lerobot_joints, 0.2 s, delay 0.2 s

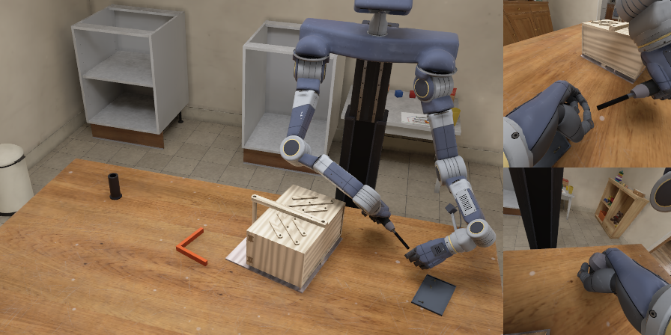R joints -7 46 -70 55 84 -90 -82, 293 76 61, -21 -21 -96, -79 61 4, 0, tips 35 64 103, 20 38 67, 5 37 67, -10 33 63, -22 31 60. L joints 45 32 -34 53 67 -94 -52, 444 228 65, -44 -44 -78, -71 70 0, 0, tips 18 -39 106, 19 -50 108, 7 -44 64, -10 -42 57, -21 -41 52. Torso joints 652. Base. Camera 1864 80 1230, -81 -23 -53, -28 96 2
{"right_j1.pos": -7.4, "right_j2.pos": 45.6, "right_j3.pos": -69.8, "right_j4.pos": 54.7, "right_j5.pos": 83.8, "right_j6.pos": -90.2, "right_j7.pos": -82.3, "right_grip.pos": 0, "right_thumb_x.pos": 34.9, "right_thumb_y.pos": 64.1, "right_thumb_z.pos": 102.6, "right_index_x.pos": 20.3, "right_index_y.pos": 38.4, "right_index_z.pos": 66.8, "right_middle_x.pos": 5.5, "right_middle_y.pos": 37.1, "right_middle_z.pos": 67.0, "right_ring_x.pos": -9.6, "right_ring_y.pos": 33.0, "right_ring_z.pos": 62.7, "right_little_x.pos": -21.9, "right_little_y.pos": 31.1, "right_little_z.pos": 60.4, "left_j1.pos": 44.9, "left_j2.pos": 31.9, "left_j3.pos": -34.0, "left_j4.pos": 52.9, "left_j5.pos": 67.2, "left_j6.pos": -93.9, "left_j7.pos": -52.0, "left_grip.pos": 0, "left_thumb_x.pos": 17.7, "left_thumb_y.pos": -39.2, "left_thumb_z.pos": 105.6, "left_index_x.pos": 19.3, "left_index_y.pos": -50.3, "left_index_z.pos": 107.7, "left_middle_x.pos": 6.7, "left_middle_y.pos": -44.4, "left_middle_z.pos": 64.2, "left_ring_x.pos": -10.0, "left_ring_y.pos": -41.9, "left_ring_z.pos": 57.5, "left_little_x.pos": -21.4, "left_little_y.pos": -41.1, "left_little_z.pos": 52.0, "t1.pos": 651.7, "forward.pos": 0.0, "left.pos": 0.0, "turn_left.pos": 0.0}

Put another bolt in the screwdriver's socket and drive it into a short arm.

{"right_j1.pos": 0.6, "right_j2.pos": 42.1, "right_j3.pos": -73.5, "right_j4.pos": 65.4, "right_j5.pos": 81.4, "right_j6.pos": -91.5, "right_j7.pos": -78.4, "right_grip.pos": 0, "right_thumb_x.pos": 34.1, "right_thumb_y.pos": 64.4, "right_thumb_z.pos": 102.2, "right_index_x.pos": 21.1, "right_index_y.pos": 45.4, "right_index_z.pos": 59.8, "right_middle_x.pos": 5.5, "right_middle_y.pos": 44.0, "right_middle_z.pos": 59.8, "right_ring_x.pos": -10.5, "right_ring_y.pos": 43.1, "right_ring_z.pos": 52.8, "right_little_x.pos": -21.0, "right_little_y.pos": 39.1, "right_little_z.pos": 47.4, "left_j1.pos": 45.9, "left_j2.pos": 31.2, "left_j3.pos": -34.3, "left_j4.pos": 56.7, "left_j5.pos": 65.6, "left_j6.pos": -93.4, "left_j7.pos": -51.6, "left_grip.pos": 0, "left_thumb_x.pos": 17.7, "left_thumb_y.pos": -38.2, "left_thumb_z.pos": 105.6, "left_index_x.pos": 19.3, "left_index_y.pos": -53.3, "left_index_z.pos": 106.7, "left_middle_x.pos": 6.7, "left_middle_y.pos": -43.4, "left_middle_z.pos": 68.2, "left_ring_x.pos": -10.0, "left_ring_y.pos": -40.9, "left_ring_z.pos": 60.5, "left_little_x.pos": -21.4, "left_little_y.pos": -41.1, "left_little_z.pos": 55.1, "t1.pos": 651.8, "forward.pos": 0.0, "left.pos": 0.0, "turn_left.pos": 0.0}
